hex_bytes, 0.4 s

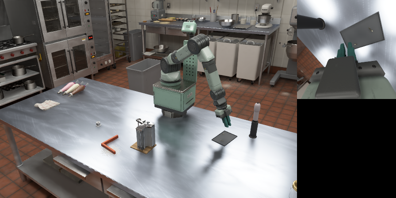R 474 867 1402, 33 94 -13, -86 24 -46, 11. Camera 947, -2 43 90, 100 4 0

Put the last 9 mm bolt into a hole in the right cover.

7E57F5823820775468E11
